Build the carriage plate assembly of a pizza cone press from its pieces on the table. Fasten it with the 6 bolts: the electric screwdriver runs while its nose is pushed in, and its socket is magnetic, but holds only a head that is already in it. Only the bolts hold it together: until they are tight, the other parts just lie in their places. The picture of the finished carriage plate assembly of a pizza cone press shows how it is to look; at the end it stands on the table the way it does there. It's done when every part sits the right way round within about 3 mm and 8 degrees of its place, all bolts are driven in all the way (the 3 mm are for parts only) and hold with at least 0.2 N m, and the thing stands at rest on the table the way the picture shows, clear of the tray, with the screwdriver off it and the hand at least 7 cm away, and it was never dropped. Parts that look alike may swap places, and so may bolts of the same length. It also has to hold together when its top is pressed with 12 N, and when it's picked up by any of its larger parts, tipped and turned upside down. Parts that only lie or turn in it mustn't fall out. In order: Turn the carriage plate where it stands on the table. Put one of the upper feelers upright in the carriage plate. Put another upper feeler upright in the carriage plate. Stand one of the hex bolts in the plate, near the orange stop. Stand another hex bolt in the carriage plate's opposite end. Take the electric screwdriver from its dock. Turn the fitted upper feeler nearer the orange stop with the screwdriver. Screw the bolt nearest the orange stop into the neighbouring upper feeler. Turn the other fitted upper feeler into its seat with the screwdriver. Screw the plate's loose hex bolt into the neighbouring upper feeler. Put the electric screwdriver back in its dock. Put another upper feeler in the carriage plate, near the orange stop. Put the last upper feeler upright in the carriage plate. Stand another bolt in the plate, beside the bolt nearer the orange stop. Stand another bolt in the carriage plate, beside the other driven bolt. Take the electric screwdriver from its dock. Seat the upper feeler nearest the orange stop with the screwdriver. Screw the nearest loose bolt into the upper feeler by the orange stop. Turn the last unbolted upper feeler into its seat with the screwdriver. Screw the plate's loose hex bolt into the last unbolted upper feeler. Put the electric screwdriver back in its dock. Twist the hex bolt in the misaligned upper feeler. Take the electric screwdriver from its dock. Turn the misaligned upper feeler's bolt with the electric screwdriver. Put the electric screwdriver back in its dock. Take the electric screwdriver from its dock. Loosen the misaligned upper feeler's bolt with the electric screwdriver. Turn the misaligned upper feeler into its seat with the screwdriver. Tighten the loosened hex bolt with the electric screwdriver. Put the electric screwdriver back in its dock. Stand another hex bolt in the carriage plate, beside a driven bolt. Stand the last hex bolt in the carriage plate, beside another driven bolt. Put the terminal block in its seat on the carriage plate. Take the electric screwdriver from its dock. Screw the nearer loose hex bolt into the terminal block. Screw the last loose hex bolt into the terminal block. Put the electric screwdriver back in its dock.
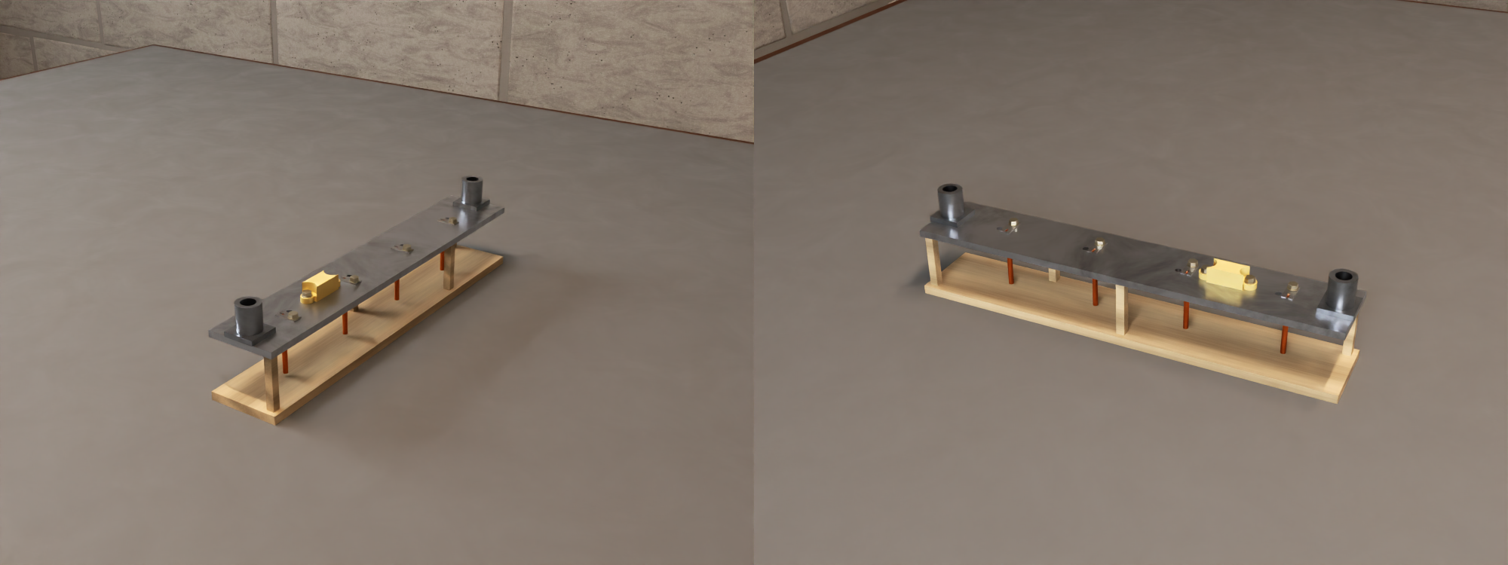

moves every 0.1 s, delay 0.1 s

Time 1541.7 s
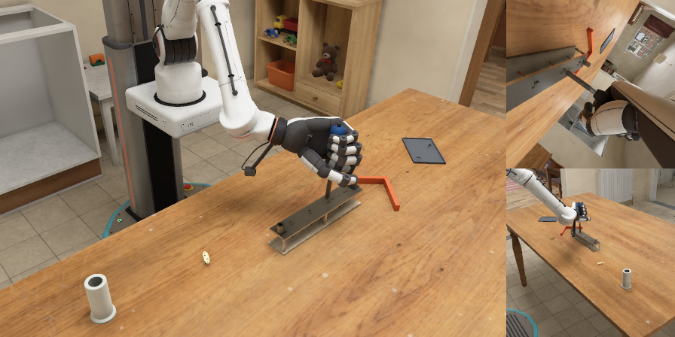C534 R559639451562516423575516564000t549592645i529559590m508556591r486551585l468549580e464544541

R493498498500514501500
R492498499501515500500
R492498499501515500500m500511496
R492498499501514500500
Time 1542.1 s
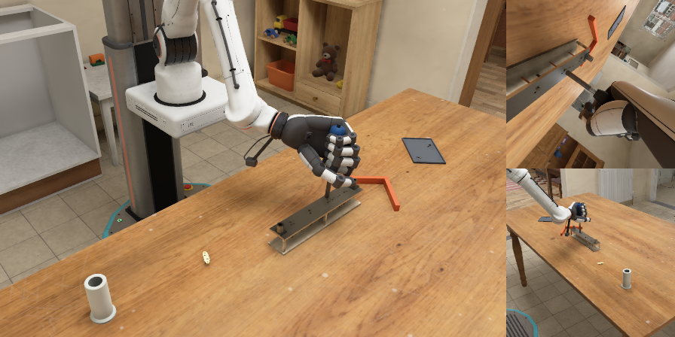C534 R555639449544516412587516546000t549592645i529559590m508556591r486551585l468549580e465540547

R492498499501514500500
R492497499501515500500
R492497501500515500500
R492497501500514500500i499501495
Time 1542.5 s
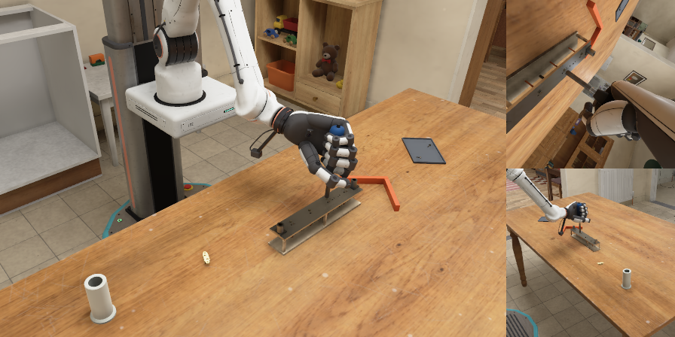C534 R551639447524517404595516527000t549592645i529559590m508556591r486551585l468549580e466538552

R492498501501514500500
R492498501501515500500
R491498501501515500500m499511496
R492497502500515500500
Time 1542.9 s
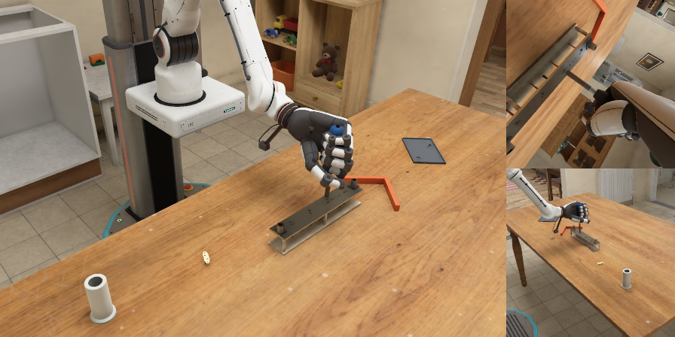C534 R546639447503518402599516506000t549592645i529559590m508556591r486551585l468549580e469537556

R492497502500515500500r499510495
R493498503500514500500
R493498503500514500500
R493498503500515500500
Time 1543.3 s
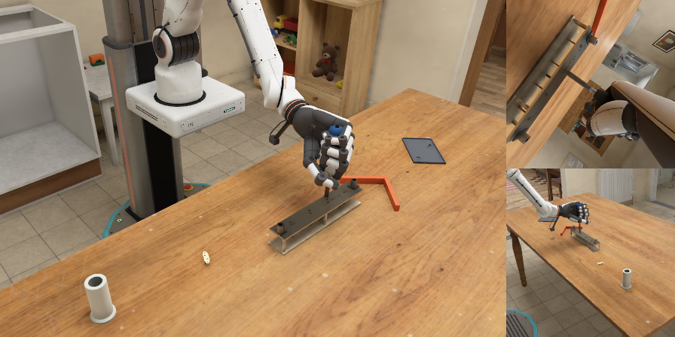C534 R542639447485517403598516488000t549592645i529559590m508556591r486551584l468549580e472537559

R493498503500515500500
R494498504500515500500
R494498505500515500500
R494497505500515500500
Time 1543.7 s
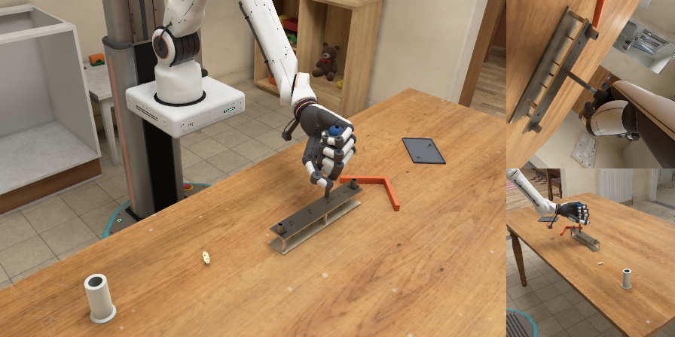C534 R537639449462517409592516464000t549592645i529559590m508556591r486551584l468549580e477538561

R494497506500515499500
R495497507500515499500
R495497507500515500500i500501495
R494497506500515500500
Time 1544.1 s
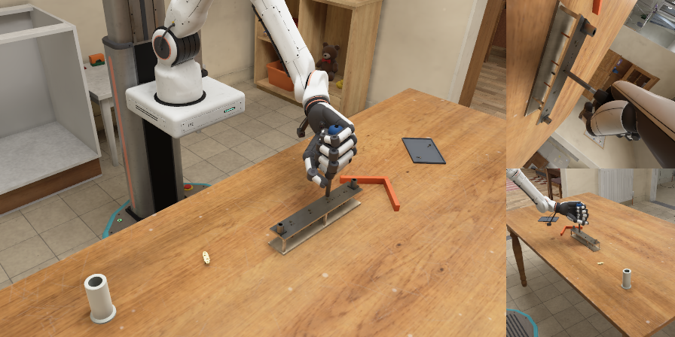C534 R534639451445518418584516448000t549592645i529559590m508556591r486551584l468549580e482540562

R495498506500515500500r499511496
R496499506500516500500
R497498506500515500500
R496497506500515499500
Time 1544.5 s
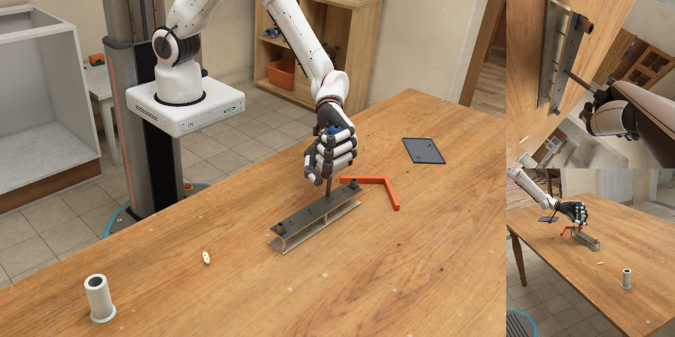C534 R530639454428518433570517430000t549592645i529559590m508556591r487551585l468549580e488544562

R496497506500515499500
R497498507500515500500r498510496
R498498507500515500500
R497497507499515500500
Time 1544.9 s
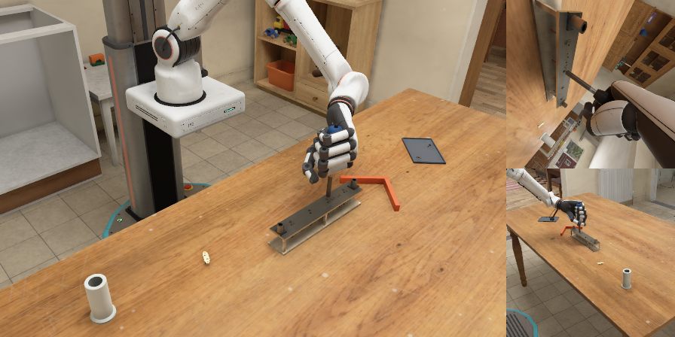C534 R528639459414518452551517415000t549592645i529559590m508556591r486551585l468549580e494550560

R497497506499515500500
R497498507500515500500
R497499507500515500500
R497498507500514500500
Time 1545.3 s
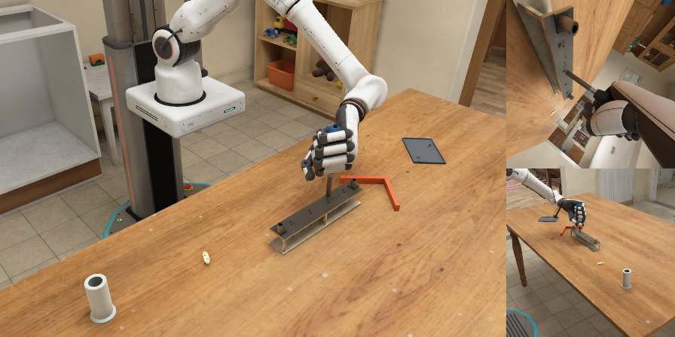C534 R526639463406518472531517406000t549592645i529559590m508556591r486551585l468549580e500557557

R498498507500514500500
R499498506499514500500
R500498504499511500500
R500497503500508500500
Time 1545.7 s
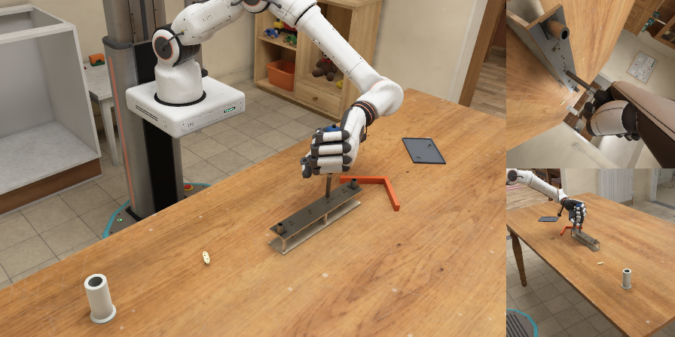C534 R525639467402518492512517402000t549592645i529559590m508556591r486551585l468549580e504564554

R499497502
hold
hold
hold
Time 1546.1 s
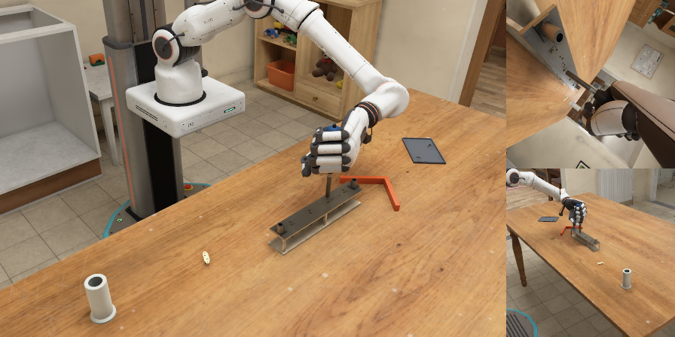C534 R525639468402518497507517402000t549592645i529559590m508556591r486551585l468549580e506567553

R499498500500501499500
hold
hold
hold
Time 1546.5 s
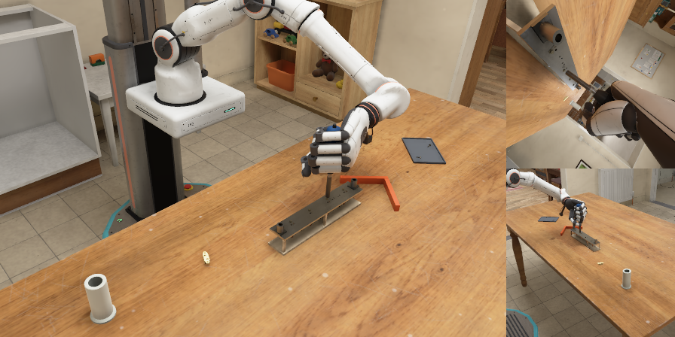C534 R525639468402518497506517402000t549592645i529559590m508556591r486551585l468549580e506568552

hold
hold
R499499500
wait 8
Rr499510496
hold
hold
hold
hold
Rm500511497
hold
hold
R499499500499500499500
R499499501
R500500502499500500500
R500500502498500500500
R500500502
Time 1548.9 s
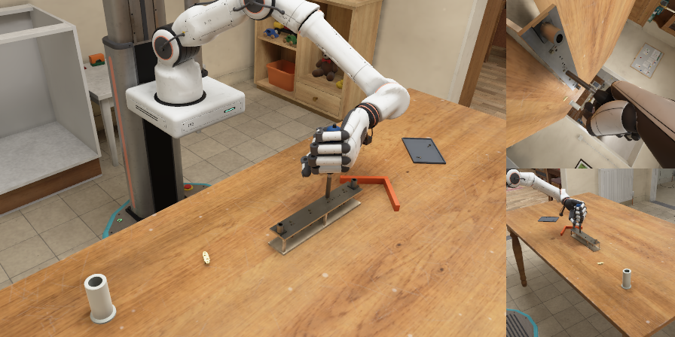C534 R525639468401517497506516401000t549592645i529559590m508556591r486551585l468549580e506568553

hold
hold
Rm499511496
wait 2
R498499500
R498500500500500500500
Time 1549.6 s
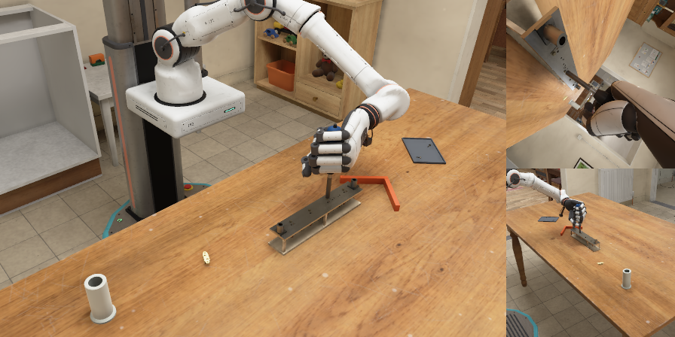C534 R525639468401516497505515401000t549592645i529559590m508556591r486551585l468549580e507569553

R498500500
hold
R499499500l500506491
hold
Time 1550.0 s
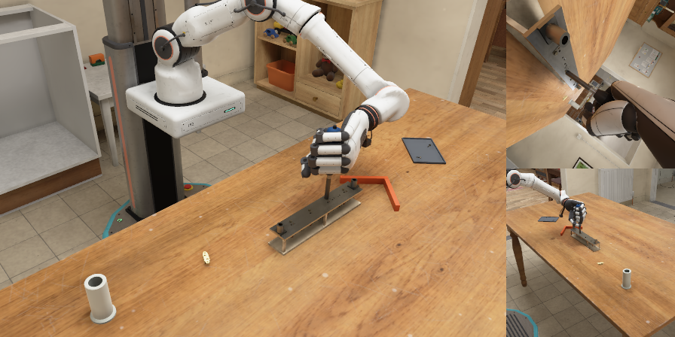C534 R525640468401516497505515401000t549592645i529559590m508556591r486551585l468549580e507569553

R499500500
hold
hold
R499500501
R498500501
